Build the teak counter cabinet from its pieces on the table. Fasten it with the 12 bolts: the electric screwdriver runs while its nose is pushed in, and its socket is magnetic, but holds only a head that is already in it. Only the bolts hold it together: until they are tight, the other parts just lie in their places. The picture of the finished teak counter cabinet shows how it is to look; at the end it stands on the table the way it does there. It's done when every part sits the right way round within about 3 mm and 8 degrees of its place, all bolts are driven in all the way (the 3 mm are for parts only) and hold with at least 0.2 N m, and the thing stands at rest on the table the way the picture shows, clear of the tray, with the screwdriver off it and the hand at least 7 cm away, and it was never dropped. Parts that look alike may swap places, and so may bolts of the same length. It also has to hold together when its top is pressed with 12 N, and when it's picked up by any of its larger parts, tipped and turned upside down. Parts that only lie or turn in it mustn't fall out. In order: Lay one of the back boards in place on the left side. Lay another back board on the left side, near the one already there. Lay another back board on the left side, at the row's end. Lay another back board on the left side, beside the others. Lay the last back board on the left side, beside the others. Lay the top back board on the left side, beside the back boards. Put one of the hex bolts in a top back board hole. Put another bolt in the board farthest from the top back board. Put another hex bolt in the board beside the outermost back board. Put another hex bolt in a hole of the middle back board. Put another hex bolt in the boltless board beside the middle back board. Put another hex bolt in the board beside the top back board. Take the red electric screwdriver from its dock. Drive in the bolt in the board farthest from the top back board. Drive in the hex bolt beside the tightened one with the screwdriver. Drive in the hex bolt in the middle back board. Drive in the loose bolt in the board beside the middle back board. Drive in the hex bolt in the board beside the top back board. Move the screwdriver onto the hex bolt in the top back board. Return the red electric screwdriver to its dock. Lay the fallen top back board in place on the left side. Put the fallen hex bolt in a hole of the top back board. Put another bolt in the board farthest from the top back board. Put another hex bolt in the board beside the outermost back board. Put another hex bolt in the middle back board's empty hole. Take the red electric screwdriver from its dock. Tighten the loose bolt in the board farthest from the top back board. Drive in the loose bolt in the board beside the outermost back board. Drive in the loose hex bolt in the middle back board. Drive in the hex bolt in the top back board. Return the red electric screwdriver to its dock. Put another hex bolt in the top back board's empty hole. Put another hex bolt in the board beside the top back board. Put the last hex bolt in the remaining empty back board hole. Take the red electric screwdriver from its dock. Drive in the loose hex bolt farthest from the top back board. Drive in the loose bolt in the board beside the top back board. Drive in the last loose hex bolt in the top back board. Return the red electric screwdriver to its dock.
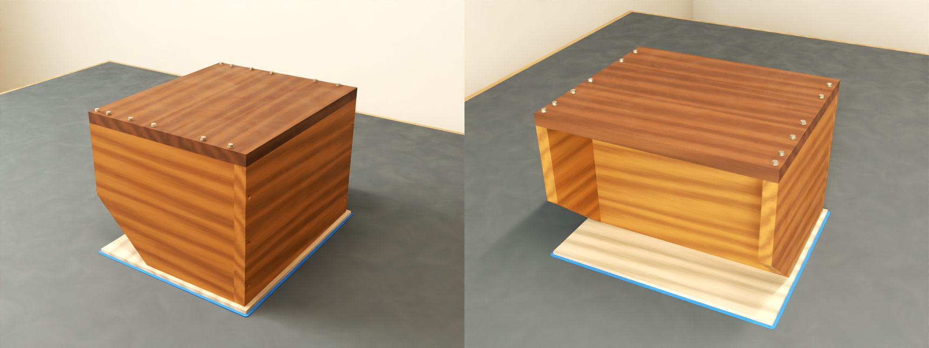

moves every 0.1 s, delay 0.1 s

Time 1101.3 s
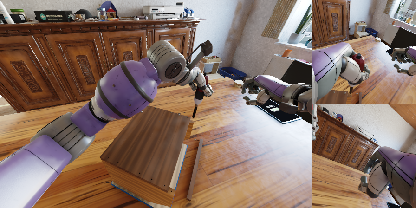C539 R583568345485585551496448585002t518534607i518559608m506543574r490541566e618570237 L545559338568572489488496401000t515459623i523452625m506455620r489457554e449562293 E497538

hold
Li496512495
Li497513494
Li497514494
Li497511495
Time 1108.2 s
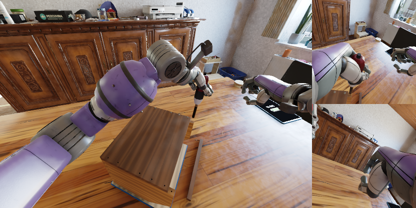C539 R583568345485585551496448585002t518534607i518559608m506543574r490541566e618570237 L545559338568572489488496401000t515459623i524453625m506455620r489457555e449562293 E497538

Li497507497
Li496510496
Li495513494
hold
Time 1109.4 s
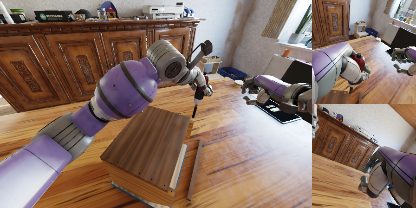C539 R583568345485585551496448585002t518534607i518559608m506543574r490541566e618570237 L545559338568572489488496401000t515459623i524453625m506455620r489457555e449562293 E497538

Li496512495
Li495511495
hold
hold
Li496512494
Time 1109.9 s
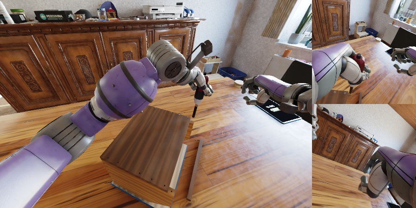C539 R583568345485585551496448585002t518534607i518559608m506543574r490541566e618570237 L545559338568572489488496401000t515459623i524451625m506455620r489457554e449562293 E497538

Li497511495
hold
Li498512495
Li498512495
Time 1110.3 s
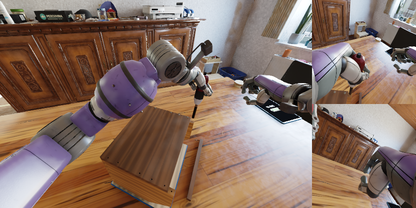C539 R583568345485585551496448585002t518534607i518559608m506543574r490541566e618570237 L545559338568572489488496401000t515459623i522452625m506455620r489457555e449562293 E497538

Li498513494
Li498514494
Li497507497
Li497505498
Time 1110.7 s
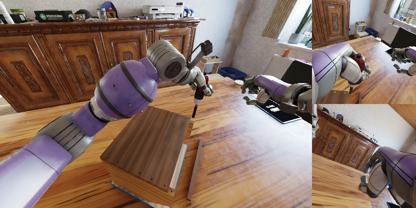C539 R583568345485585551496448585002t518534607i518559608m506543574r490541566e618570237 L545559338568572489488496401000t515459623i525453624m506455620r489457555e449562293 E497538

Li496508497
hold
Li496511495
Li496513494
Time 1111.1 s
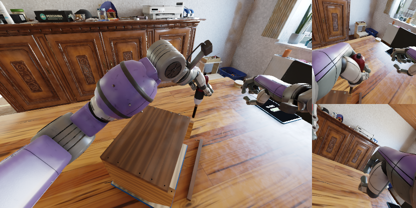C539 R583568345485585551496448585002t518534607i518559608m506543574r490541566e618570237 L545559338568572489488496401000t515459623i524450626m506455620r489457555e449562293 E497538

Li496512495
Li497507497
Li497508497
Li496512494
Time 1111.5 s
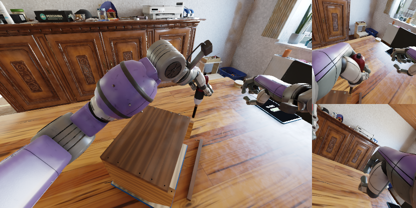C539 R583568345485585551496448585002t518534607i518559608m506543574r490541566e618570237 L545559338568572489488496401000t515459623i524450626m506455620r489457555e449562293 E497538

hold
Li497510495
Li498507497
Li497506498
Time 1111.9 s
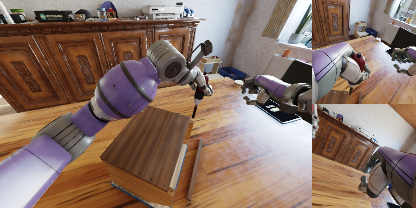C539 R583568345485585551496448585002t518534607i518559608m506543574r490541566e618570237 L545559338568572489488496401000t515459623i524453624m506455620r490457555e449562293 E497538

Li497505498m498515487
Li496508497
Li496511495
hold
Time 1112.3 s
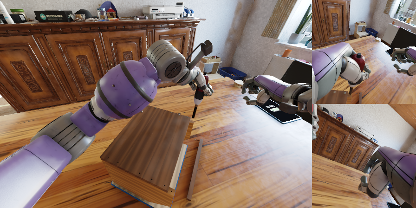C539 R583568345485585551496448585002t518534607i518559608m506543574r490541566e618570237 L545559338568572489488496401000t515459623i524451625m506455620r489457555e449562293 E497538

Li497512495m498514487
L500498500i497510496
L499496500i497509496
L499492500i495508496
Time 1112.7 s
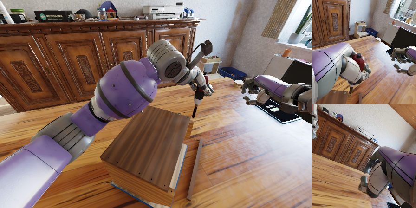C539 R583568345485585551496448585002t518534607i518559608m506543574r490541566e618570237 L545559338568572489488496401000t515459623i526452625m506455620r489457555e449562293 E497538

L499487500i495512495
L496484500m498514488
L490482499499499499500e493489503
L479486497497498499500i496512495
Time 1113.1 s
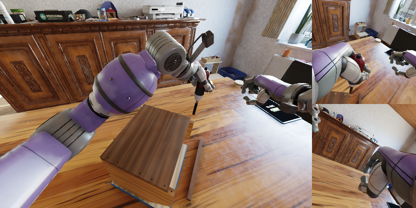C539 R583568345485585551496448585002t518534607i518559608m506543574r490541566e618570237 L544554338568572489488496401000t515459623i524451625m506455620r489457555e449559294 E497538

L466492496496498499500
L459498495495498498500
L455500495494497498500
L455501494494497498500
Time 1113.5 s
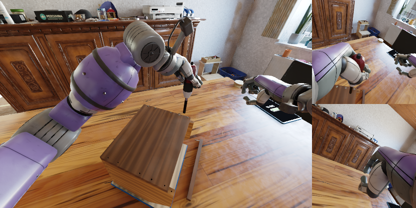C539 R583568345485585551496448585002t518534607i518559608m506543574r490541566e618570236 L531550337571569487491491401000t515459623i524451625m506455620r489457555e439559293 E497538

L454500494494497498500
L454500494494498498500e464504485
L453501495495498498500
L454501495497498498500
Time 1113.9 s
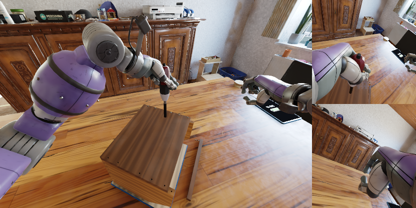C539 R583568345485585551496448585002t518534607i518559608m506543574r490541566e618570236 L511551334574566485495483402000t515459623i524451625m506455620r489457555e424563287 E497538

L454501494497498499500
L455501494498498499500
L454500494498498499500
L457500495498498499500
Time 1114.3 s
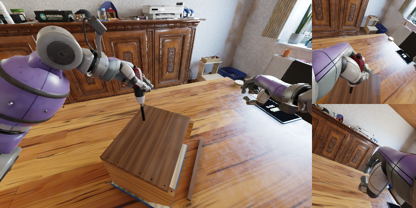C539 R583568345485585551496448585002t518534607i518559608m506543574r490541566e618570236 L491551332576563486499479402000t515459623i524451625m506455620r489457555e409565277 E497538

L458499495499498499500
L459500494499498499500
L456500494500499500500
L454500494501499501500
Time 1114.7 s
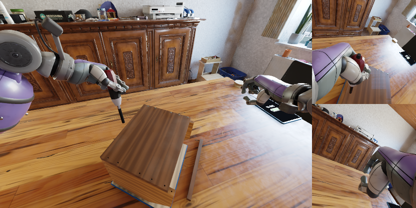C539 R583568345485585551496448585002t518534607i518559608m506543574r490541566e618570236 L473551329578561487501478403000t515459623i524451625m506455620r489457555e398565267 E497538

L454500494502499501500
L455500495502499501500
L455500495502499501500
L456500495502499501500i495512495
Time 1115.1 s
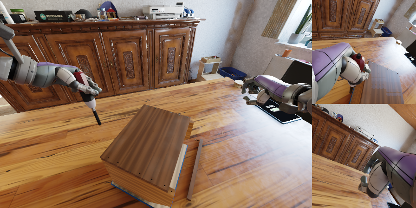C539 R583568345485585551496448585002t518534607i518559608m506543574r490541566e618570236 L453551327578562490503480402000t515459623i524451625m506455620r489457555e389563254 E497538

L455500494502499502500
L455499494503500503500i496514494
L456499494504500504500i498518492
L457500494504500505500
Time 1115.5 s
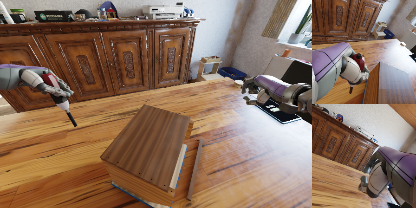C539 R583568345485585551496448585002t518534607i518559608m506543574r490541566e618570237 L433551325577564494505485401000t515459623i520450626m506455620r489457555e383560243 E497538

L456500494504501505500i497515493
L458499495504501505500i497513494
L459499495504501504500
L467499495503501504500i497509496
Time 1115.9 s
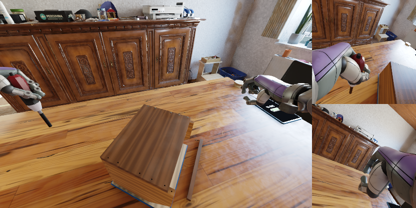C539 R583568345485585551496448585002t518534607i518559608m506543574r490541566e618570237 L413552322572569498505492400000t515459623i523453625m506455620r489457555e380557236 E497538

L478499497502501503500i496505498
L488500498
L496500499501500501500i496510496
Li496513494
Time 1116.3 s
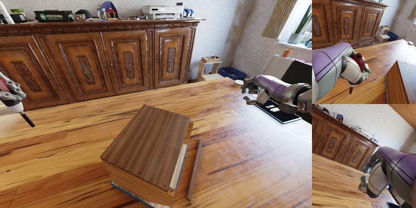C539 R583568345485585551496448585002t518534607i518559608m506543574r490541566e618570236 L402552321570572500504495400000t515459623i524451625m506455620r489457555e379556234 E497538

Li496514494
Li496512495
Li496509496
L500499500i496512495
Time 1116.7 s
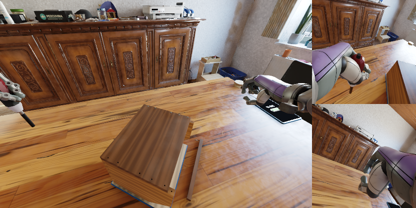C539 R583568345485585551496448585002t518534607i518559608m506543574r490541566e618570237 L402552321569572500504496400000t515459623i524451625m506455620r489457555e379556234 E497538

Li496515493 B500503502
Li496514494 B500508506
Li495507497 B499514511
Li496504498 B499520515
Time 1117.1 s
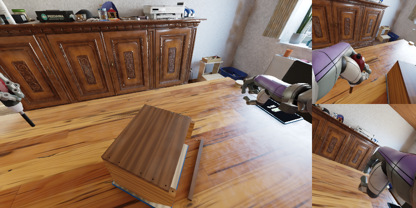C539 R582568345485585551496448585002t518534607i518559608m506543574r490541566e617570237 L402552321569572500504496400000t515459623i526454624m506455620r489457555e378556234 E497538

Li495506498 B499524518
Li496509496 B498528521
Li496511496 B498531524
B498533526
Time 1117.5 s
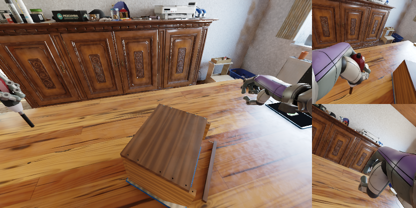C539 R582568345485585551496448585002t518534607i518559608m506543574r490541566e618570236 L402552321569572500504496400000t515459623i524452625m506455620r489457555e379556234 E497538

B497535527
Li496514493 B497536528
B498535528
Li497517492 B498535527
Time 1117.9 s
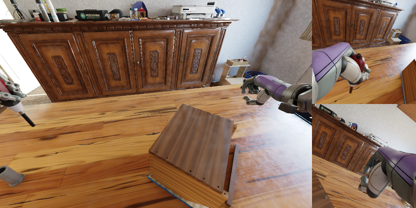C539 R583568345485585551496448585002t518534607i518559608m506543574r490541566e618570236 L402552321569572500504496400000t515459623i522450626m506455620r489457555e379556234 E497538

Li499519491 B498533525
Li499519491 B498530523
Li498512495 B498526521
Li497507497 B498523518
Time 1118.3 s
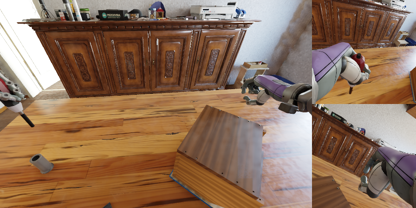C539 R583568345485585551496448585002t518534607i518559608m506543574r490541566e618570236 L402552321570572500504496400000t515460623i524454624m506456620r489457554e379556234 E497538

B499517513
B500513510
Li495513494 B500507506
hold
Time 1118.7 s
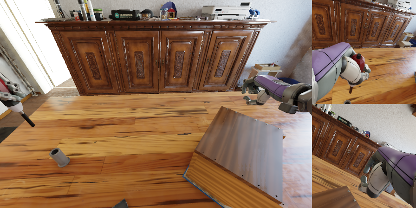C539 R583568345485585551496448585002t518534607i518559608m506543574r490541566e618570237 L402552321570572500504496400000t515460623i524450626m506456620r489457554e379556234 E497538

Li496515493
Li497516493
hold
Li497516493
